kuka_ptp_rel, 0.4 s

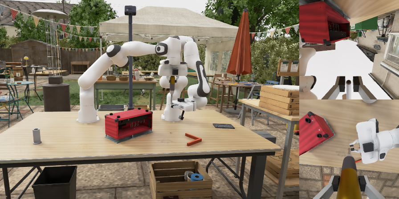R joints -85 -44 122 65 37 90 -142, 408 261 1138, -3 0 -100, -12 99 0, 34. L joints -15 3 -6 163 88 88 14, 400 279 955, 34 -94 -6, 94 34 0, 14. Camera 1767 -82 1281, -97 14 -19, 13 99 2

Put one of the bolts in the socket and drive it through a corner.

R: PTP_REL {A1 8.16, A2 8.50, A3 -5.88, A4 13.05, A5 -4.70, A6 -2.85, A7 -3.55}
R: GRIP(23.7)
L: PTP_REL {A1 -5.40, A2 1.43, A3 -5.83, A4 -3.72, A5 -12.30, A6 -0.79, A7 -3.55}
L: GRIP(8.9)
